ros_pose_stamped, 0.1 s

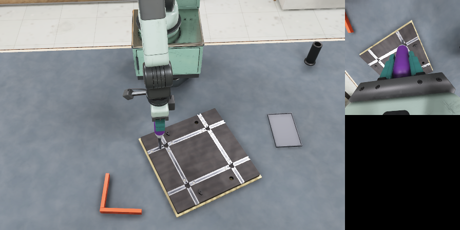R 388 -40 181, 0 -1 -100, -100 -5 0, 34. Camera 1001 -31 1071, -58 3 -81, 5 100 0
pose: {position: {x: 0.3883, y: -0.0398, z: 0.1814}, orientation: {x: 0.726, y: -0.688, z: 0.001, w: 0.004}}
gripper: {position: 0.0340}

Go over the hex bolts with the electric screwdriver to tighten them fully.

pose: {position: {x: 0.3873, y: -0.0398, z: 0.1774}, orientation: {x: 0.721, y: -0.693, z: 0.001, w: 0.001}}
gripper: {position: 0.0245}
